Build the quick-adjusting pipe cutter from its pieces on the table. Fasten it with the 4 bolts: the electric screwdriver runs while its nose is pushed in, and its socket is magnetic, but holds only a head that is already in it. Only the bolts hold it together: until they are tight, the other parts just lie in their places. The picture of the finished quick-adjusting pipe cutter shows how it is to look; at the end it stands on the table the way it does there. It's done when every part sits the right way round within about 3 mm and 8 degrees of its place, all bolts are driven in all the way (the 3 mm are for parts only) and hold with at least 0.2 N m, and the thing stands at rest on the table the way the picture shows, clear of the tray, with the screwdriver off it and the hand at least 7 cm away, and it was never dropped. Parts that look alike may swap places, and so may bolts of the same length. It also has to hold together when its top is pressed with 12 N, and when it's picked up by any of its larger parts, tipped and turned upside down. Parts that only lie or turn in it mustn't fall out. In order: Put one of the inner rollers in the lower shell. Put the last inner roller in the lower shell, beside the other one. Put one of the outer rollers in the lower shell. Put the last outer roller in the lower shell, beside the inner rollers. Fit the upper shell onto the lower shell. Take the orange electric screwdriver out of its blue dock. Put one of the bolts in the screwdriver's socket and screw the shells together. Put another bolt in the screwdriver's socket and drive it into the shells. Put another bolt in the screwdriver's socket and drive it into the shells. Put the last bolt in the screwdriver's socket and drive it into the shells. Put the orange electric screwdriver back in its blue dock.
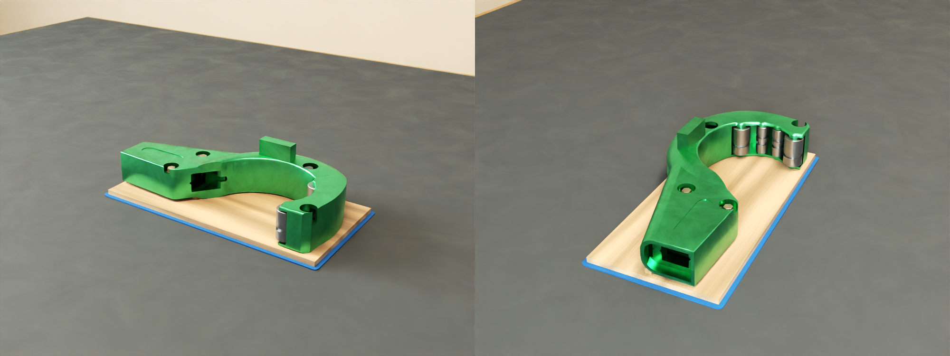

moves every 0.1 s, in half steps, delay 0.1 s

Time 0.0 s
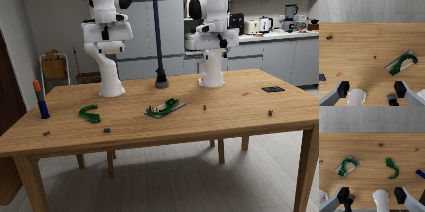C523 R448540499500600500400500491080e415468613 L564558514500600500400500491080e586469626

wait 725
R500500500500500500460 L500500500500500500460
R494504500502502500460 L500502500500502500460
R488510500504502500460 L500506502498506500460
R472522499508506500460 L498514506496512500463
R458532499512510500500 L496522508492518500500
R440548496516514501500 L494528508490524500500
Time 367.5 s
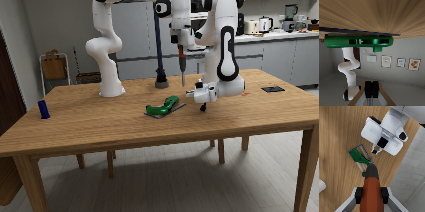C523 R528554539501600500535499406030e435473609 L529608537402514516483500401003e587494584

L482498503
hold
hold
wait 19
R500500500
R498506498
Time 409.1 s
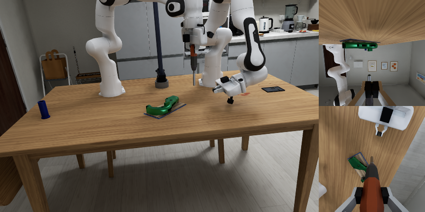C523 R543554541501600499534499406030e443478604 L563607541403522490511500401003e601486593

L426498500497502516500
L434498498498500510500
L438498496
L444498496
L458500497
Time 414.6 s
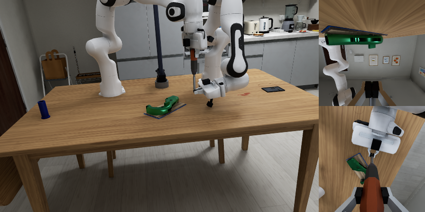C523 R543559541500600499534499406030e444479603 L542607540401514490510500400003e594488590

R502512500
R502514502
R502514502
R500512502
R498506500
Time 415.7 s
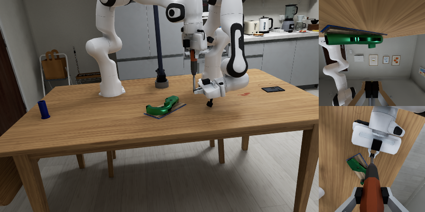C523 R543560541501600499534499406030e444479603 L542607540401514490510500400002e594488590

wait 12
L500500500500500500515
L500500500500500500514
hold
hold
L502500500
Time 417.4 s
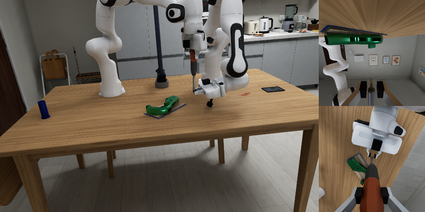C523 R543561541500600499534499406030e445479603 L542607540401514490510500400016e594488590

L510500502
L524502503
L544502505
L560504506500502498494
L574504506500512494500
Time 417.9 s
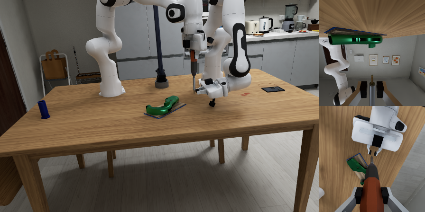C523 R543561541501600499534499406030e445479603 L549607541402514490510500400016e597488591

R498498500 L582504505500524490500
R492498498 L576504502500530488504
R480500495 L566502502500534486500
R460500491 L558502502499536484500
R440500486 L558504500497536484500
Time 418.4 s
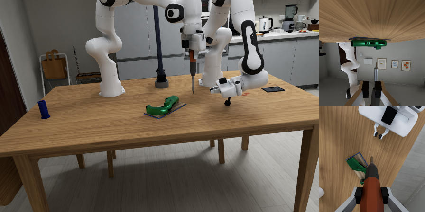C523 R540561540501600499534499406030e442477604 L568608542404524513486500401010e602489590

R417502477 L556506500496536486500
R401506475 L556506500496536486500
R397506475 L556506502494536486500
R403506479 L556504502492536486500
R413506479 L554504504492536486500
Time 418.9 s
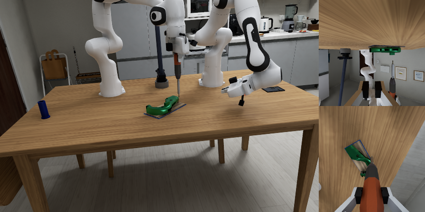C523 R517563534501600499534499406030e430471610 L583609542417538541455499410010e603493587

R425508482 L554502504492536486500
R442510484 L554502506490536488500
R458516489 L554500506490536488500
R474524491 L554500506488536488500
R486530494 L554498506488538490500
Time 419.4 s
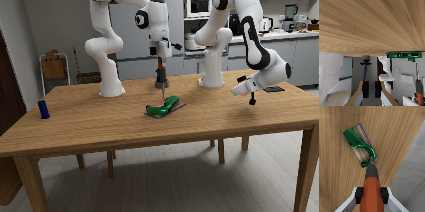C523 R500566530501600499534499406030e425470612 L598609544439551561429499429010e602493586

R494526500 L556500508488538490500
R498516502 L556504512488536490500
R500506500 L554504514486536492500
R500502500 L554504514486536492500
L554502514484536493500
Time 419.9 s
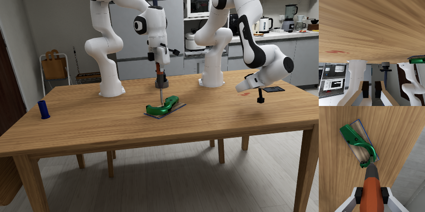C523 R499572530501600499534499406030e426470611 L613610547465562570410499456010e601491588

L554500516484536493500
L553500518484536493500
L549500518484536495500
L549500520484536497500
L547500522484536497500
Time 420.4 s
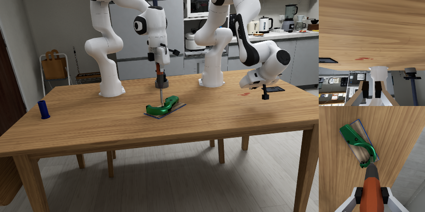C523 R499572530501600499534499406030e426470611 L627610551490573568401499487010e600485594

L547504526484536497500
L545506527484536499500
L547506528484534501500
L547506528484534501500
L545504527484536501500
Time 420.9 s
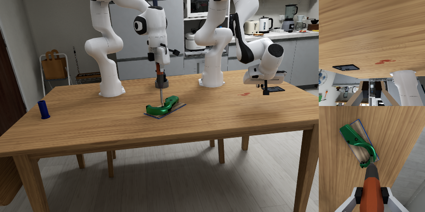C523 R499572530501600499534499406030e426470611 L640611558510582556402499520010e601479603

L541500529484536503500
L539498531484534505500
L537500533486534506500
L537500533486534508500
L537502533486534508500
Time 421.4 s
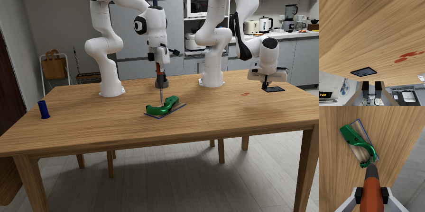C523 R499572530501600499534499406030e426470611 L651612566522589539414499551010e604474613

L537504537488532510500
L533506539488534510500
L531502539488534510500
L529500539490532512500
L529500539490532512500
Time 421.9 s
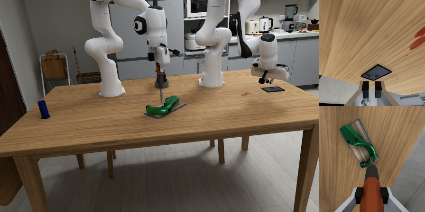C523 R499572530501600499534499406030e426470611 L660612576524595521435500576010e607472622

L531502539490534512500
L529504541492534514500
L531502541494532514500
L531502541494532514500
L531502543496534514500
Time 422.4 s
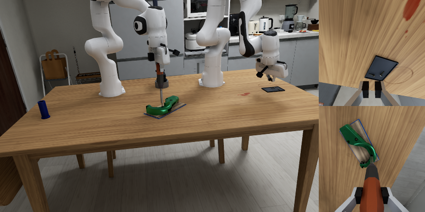C523 R499572530501600499534499406030e426470611 L668613587516598507462500592010e611472627

L527500545496534514500
L525500545498534514500
L523506541498532514500
L523514535500528512500
L519526527500520508500
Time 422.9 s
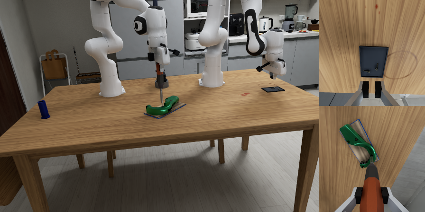C523 R499572530501600499534499406030e426470611 L675614598504600500492500600010e614472629

L513536518502514506500
L506534510
L502522502
L500510500
L500504500500500500500
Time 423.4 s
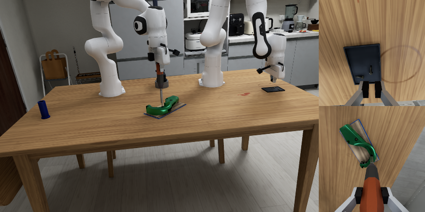C523 R499572530501600499534499406030e426470611 L678621601500600500501500600010e621476625

hold
hold
hold
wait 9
R500502502
R500504502
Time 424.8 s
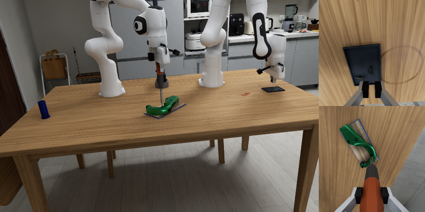C523 R499572530501600499534499406030e426470611 L677621601500600500501500600010e621476625

R502506502
R502506502
R500508502
R500508500
R500508500
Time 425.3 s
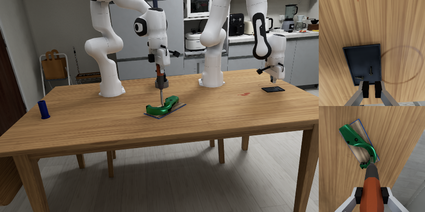C523 R499574530501600499534499406030e427471610 L677621601500600500501500600010e621476625

R500508500
R500506500
hold
R500500500
R500502500
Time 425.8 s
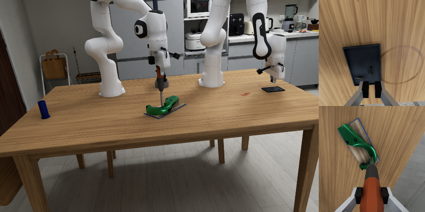C523 R499576530501600499534499406030e427471609 L677621601500600500501500600010e621476625

R500504500
R500504500
R500504500
R498506500
R498508498
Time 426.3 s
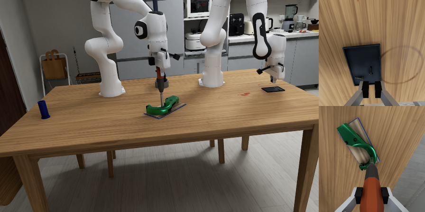C523 R499578530500600499534499406030e428471609 L677621601500600500501500600010e621476625

R498508498
R498506498
R500504498
R500502500
R500498500
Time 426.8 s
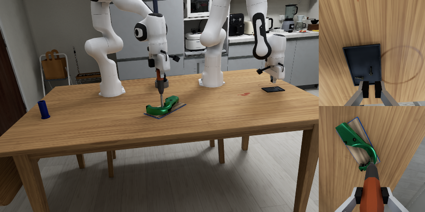C523 R499579530501600500534500406030e429472608 L677621601500600500501500600010e621476625

hold
hold
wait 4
R500504500
R500506500
R498508500
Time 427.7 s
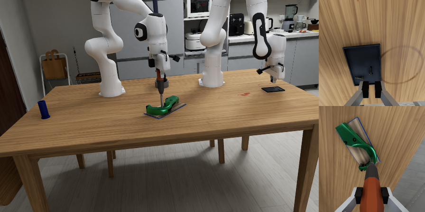C523 R499580530501600500534500406030e429472608 L677621601500600500501500600010e621476625

R498510500
hold
R500508500
R500510500
hold
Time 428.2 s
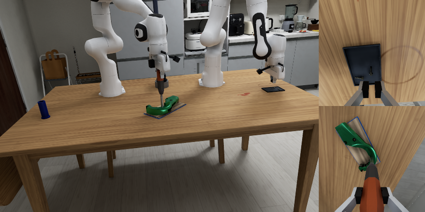C523 R499580530501600500534500406030e429472607 L677621601500600500501500600010e621476625

R498510502
R498510502
R498510500
R498512500
hold
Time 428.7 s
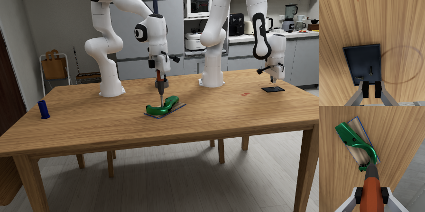C523 R499581530501600500534500406030e429472607 L677621601500600500501500600010e621476625

hold
hold
hold
R498512500
hold
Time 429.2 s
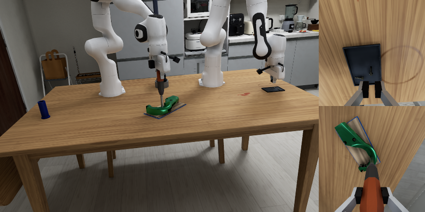C523 R499581530501600500534500406030e429472607 L677621601500600500501500600010e621476625

hold
hold
R498512502
hold
hold
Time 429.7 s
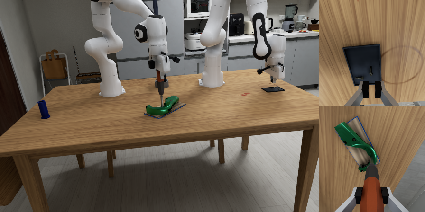C523 R499581530501600500534499406030e429472607 L677621601500600500501500600010e621476625

R500512500
hold
R498512500
hold
hold
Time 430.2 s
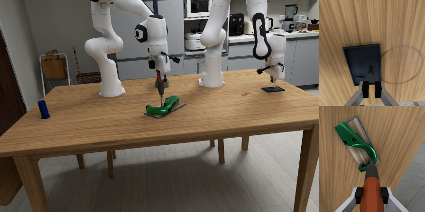C523 R499581530501600500534500406030e429472607 L677621601500600500501500600010e621476625

hold
R498512502
hold
hold
R498512500
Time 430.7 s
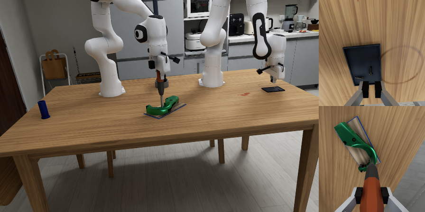C523 R499581530501600500534499406030e429472607 L677621601500600500501500600010e621476625

hold
hold
hold
hold
R500512500
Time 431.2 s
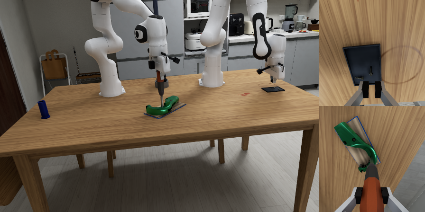C523 R499582530501600500534500406030e429472607 L677621601500600500501500600010e621476625

hold
R498512502
R498512502
hold
hold
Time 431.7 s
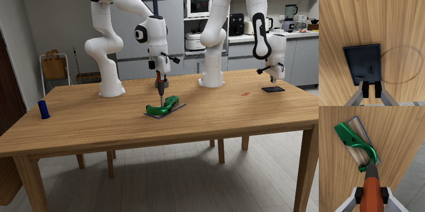C523 R499582530501600500534500406030e429472607 L677621601500600500501500600010e621476625

R498512500
hold
hold
hold
hold
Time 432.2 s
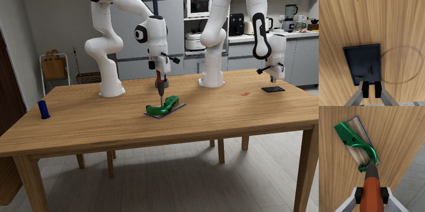C523 R499582530501600500535500406030e430472606 L677621601500600500501500600010e621476625

hold
hold
hold
hold
hold
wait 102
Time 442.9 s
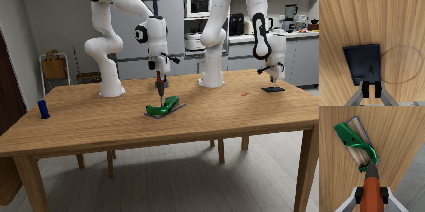C523 R499582530501600500534500406030e430472606 L677621601500600500501500600010e621476625

hold
hold
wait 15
R500504502 L498508498500502500500
R500496502 L496518498
R498476504 L496528500500504500500
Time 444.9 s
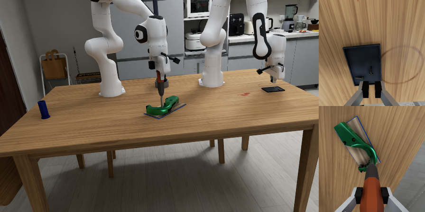C523 R499581530501600500534500406030e429472607 L677622601500600500502500600010e623477624

R498454504 L498532500
R506426492 L498530498500502500500
R517418475 L498522500
R528426451 L498514500
R536442435 L500510500
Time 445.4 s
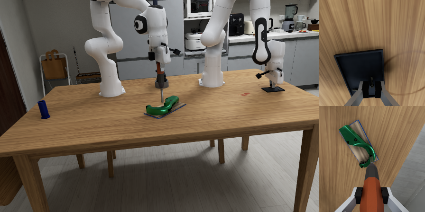C523 R501567527501600499534499406030e427471609 L677629601500600501504499600010e629481621

R536456429 L500508500
R536462435 L502506502
R530470447 L502504500
R523478459 L500504500
R515482472 L498504500
